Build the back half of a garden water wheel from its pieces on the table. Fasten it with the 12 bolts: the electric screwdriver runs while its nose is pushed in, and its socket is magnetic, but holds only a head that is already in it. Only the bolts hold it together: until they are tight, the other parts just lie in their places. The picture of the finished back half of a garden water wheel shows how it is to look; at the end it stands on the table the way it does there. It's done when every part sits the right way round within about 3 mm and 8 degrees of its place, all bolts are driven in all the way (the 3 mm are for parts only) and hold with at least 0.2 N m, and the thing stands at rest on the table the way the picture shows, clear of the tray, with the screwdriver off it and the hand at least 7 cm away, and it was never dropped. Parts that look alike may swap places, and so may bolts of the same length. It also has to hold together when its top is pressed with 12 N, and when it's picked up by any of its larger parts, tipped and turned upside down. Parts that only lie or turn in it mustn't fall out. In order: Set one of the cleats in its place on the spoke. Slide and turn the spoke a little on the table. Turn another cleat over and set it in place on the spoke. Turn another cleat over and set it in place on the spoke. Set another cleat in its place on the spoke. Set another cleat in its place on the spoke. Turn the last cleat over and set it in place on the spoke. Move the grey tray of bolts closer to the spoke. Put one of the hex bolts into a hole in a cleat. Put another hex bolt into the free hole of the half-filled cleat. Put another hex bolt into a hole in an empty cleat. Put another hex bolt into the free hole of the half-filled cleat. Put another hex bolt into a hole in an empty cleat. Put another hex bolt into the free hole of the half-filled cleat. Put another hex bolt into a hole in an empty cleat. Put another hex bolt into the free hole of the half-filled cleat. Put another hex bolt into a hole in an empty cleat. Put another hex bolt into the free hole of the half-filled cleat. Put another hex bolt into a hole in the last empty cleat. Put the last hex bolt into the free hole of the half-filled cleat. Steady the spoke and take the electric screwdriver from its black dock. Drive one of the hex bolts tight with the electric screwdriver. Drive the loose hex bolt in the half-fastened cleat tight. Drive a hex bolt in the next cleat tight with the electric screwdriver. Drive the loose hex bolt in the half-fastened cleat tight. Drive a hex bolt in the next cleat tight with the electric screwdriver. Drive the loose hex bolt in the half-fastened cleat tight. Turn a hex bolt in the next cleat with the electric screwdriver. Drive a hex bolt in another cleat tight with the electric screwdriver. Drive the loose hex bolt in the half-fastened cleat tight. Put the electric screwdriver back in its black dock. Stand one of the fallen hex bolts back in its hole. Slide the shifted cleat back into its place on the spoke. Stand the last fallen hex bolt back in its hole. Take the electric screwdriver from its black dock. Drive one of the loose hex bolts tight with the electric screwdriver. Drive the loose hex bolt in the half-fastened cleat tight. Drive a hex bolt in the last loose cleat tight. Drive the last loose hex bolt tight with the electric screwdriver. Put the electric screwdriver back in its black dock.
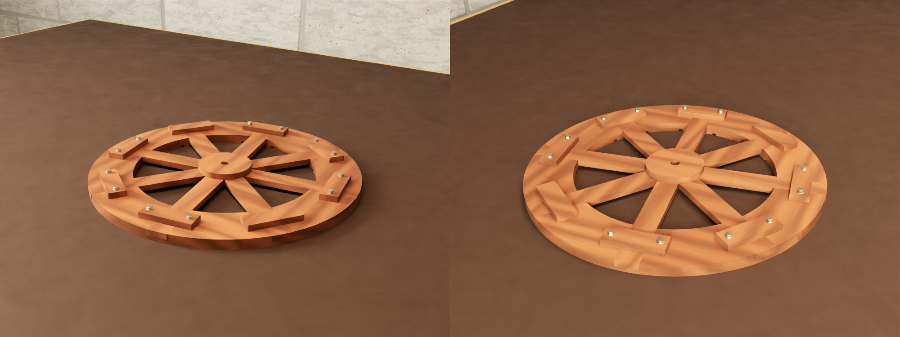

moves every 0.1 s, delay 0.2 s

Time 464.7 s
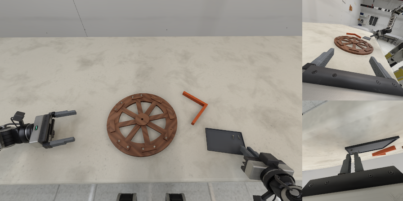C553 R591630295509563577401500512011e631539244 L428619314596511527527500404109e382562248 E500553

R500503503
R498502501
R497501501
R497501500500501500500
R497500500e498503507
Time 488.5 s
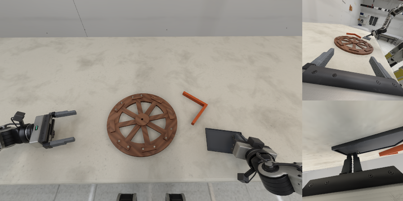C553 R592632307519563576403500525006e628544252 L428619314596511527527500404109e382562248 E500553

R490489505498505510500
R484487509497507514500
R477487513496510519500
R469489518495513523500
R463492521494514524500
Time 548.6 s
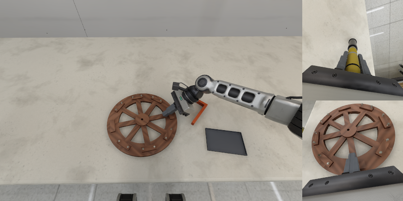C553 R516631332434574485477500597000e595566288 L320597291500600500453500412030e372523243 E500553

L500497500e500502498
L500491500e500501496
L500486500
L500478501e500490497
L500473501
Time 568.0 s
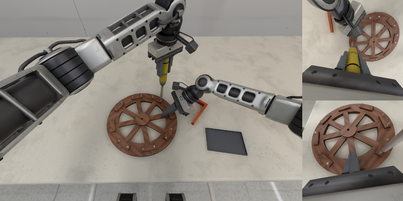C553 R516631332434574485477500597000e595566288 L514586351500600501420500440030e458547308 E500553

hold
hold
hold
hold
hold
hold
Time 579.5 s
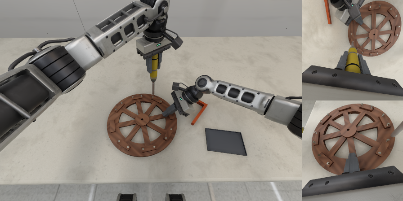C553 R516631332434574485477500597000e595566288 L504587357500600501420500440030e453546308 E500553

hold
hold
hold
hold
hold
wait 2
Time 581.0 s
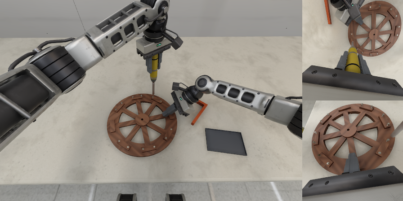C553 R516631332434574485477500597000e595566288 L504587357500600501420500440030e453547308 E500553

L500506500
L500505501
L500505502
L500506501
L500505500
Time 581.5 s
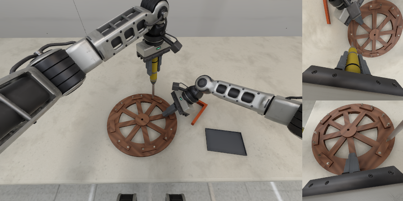C553 R516631332434574485477500597000e595566288 L504591357500600501420500440030e453548308 E500553

L500504500
L500504500
L500505500
L500507501
L500508501
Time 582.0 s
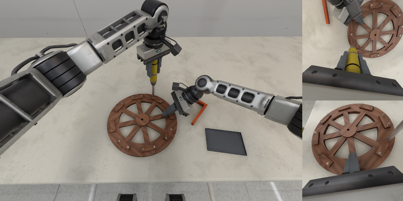C553 R516632332434574485477500597000e595566288 L504592357499600501420500440030e453549308 E500553

L500509501
L500510501
hold
hold
L500508501
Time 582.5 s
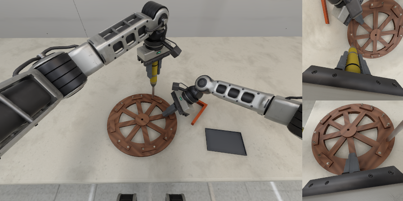C553 R516632332434574485477499597000e595566288 L504594357499600501420500440030e453549308 E500553

hold
L499508500
hold
L499508501
hold
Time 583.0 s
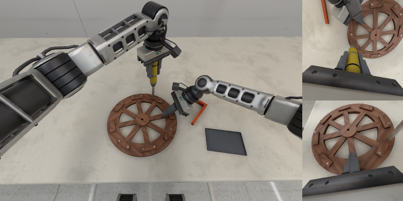C553 R516632332434574485477499597000e595566288 L504594357499600501420500440030e453550308 E500553

hold
L500508501
hold
hold
hold
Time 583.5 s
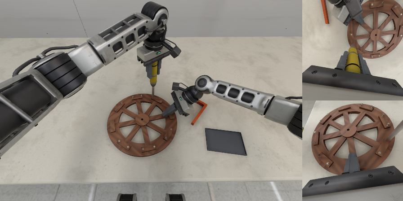C553 R516632332434574485477499597000e595566288 L504594357499600501420500440030e453550308 E500553

L500508501
hold
L499508500
hold
hold
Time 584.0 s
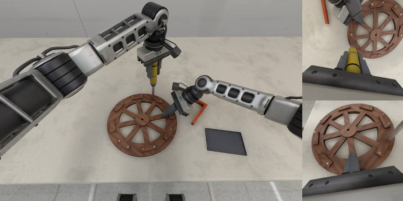C553 R516632332434574485477499597000e595566288 L504594357499600501420500440030e453550308 E500553

hold
hold
hold
L500508501
hold
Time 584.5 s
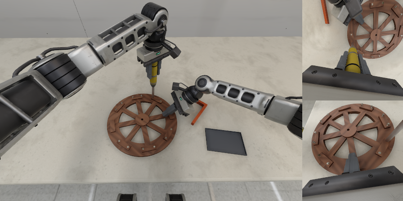C553 R516632332434574485477499597000e595566288 L504595357499600501420500440030e452550308 E500553

hold
hold
L500508501
hold
hold
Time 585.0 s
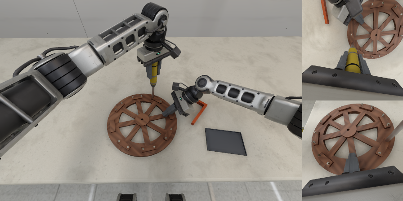C553 R516632332434574485477499597000e595566288 L504595357499600501420500440030e453550308 E500553

L500507501
hold
L500506500
L500507500
hold
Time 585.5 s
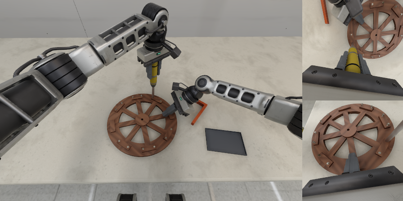C553 R516632332434574485477500597000e595566288 L504595357499600501420500440030e453550308 E500553

hold
hold
L500507501
hold
L500507501
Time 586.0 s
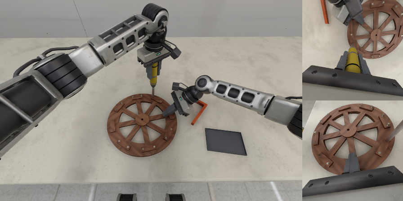C553 R516632332434574485477499597000e595566288 L504595357499600501420500440030e453550307 E500553

hold
hold
hold
hold
hold
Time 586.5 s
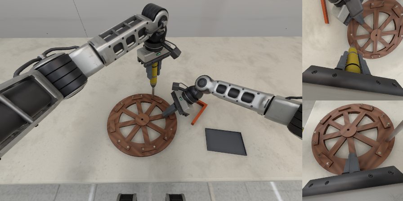C553 R516632332434574485477499597000e595566288 L504595357499600501420500440030e453550308 E500553

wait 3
L499506500
L499504500
L499502501
L500499501
L500496500
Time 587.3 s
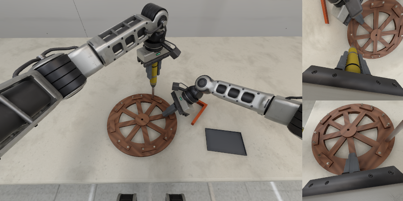C553 R516631332434574485477500597000e595566288 L504595357499600501420500440030e452550308 E500553

L499492500
L497486500499500500500
L493484501
L488487504
L483489506e489500501
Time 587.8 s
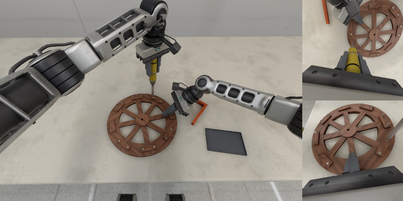C553 R516631332434574485477500597000e595566288 L503589357499600500420500440030e451548308 E500553

L479494506
L478498505
L481499504
L486501503
L492502502
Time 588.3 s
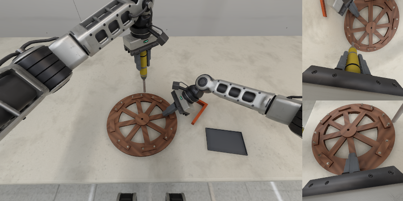C553 R513632327434574485477500597000e591567282 L488587355499600500420500441030e440548304 E500553

L496501501
hold
hold
hold
hold
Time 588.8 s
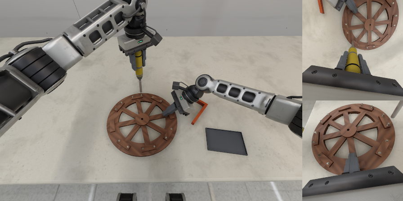C553 R513632327434574485477500597000e591567282 L486587355499600500419500441030e438549304 E500553

hold
hold
hold
hold
hold
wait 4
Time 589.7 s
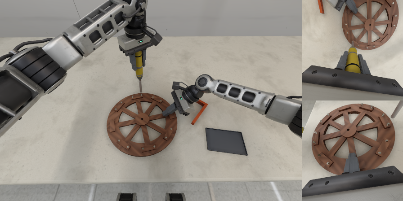C553 R513632327434574485477500597000e591567282 L486587355499600500420500441030e438549304 E500553

hold
hold
hold
hold
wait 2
L500501500
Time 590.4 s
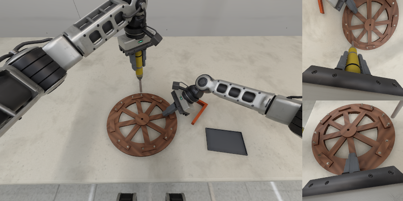C553 R513632327434574485477500597000e591567282 L486587355499600500419500441030e438549304 E500553

L500503500
L500505500
L500506501
L500506501
L500505500
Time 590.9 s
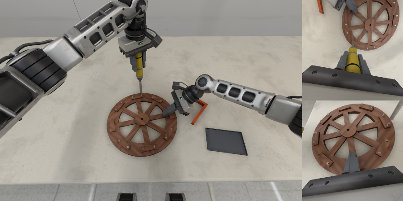C553 R513632327434574485477500597000e591567282 L486589355499600500420500441030e438550304 E500553

L500505500
L500505501
L500505501
L500505501
L500505501
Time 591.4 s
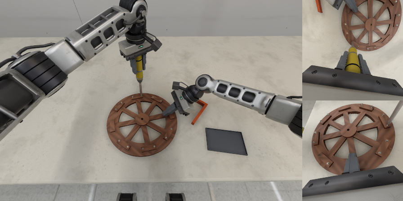C553 R513632327434574485477500597000e591567282 L486593355499600500419500441030e438551303 E500553

L499505500
L500508500
L499509500
L499510500
L499510500
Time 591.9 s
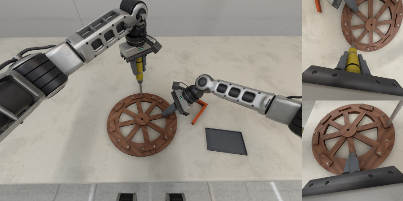C553 R513632327434574485478500597000e591567283 L486594355499600501419500441030e438552303 E500553

L500509501
hold
L500509500
hold
L499509500
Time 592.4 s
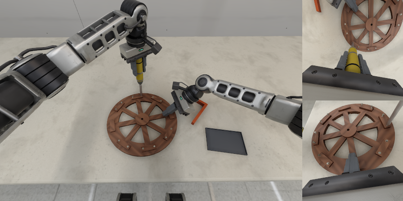C553 R513632327434574485478499597000e591567283 L486595355499600500419500441030e438552303 E500553

hold
hold
hold
L499509501
hold
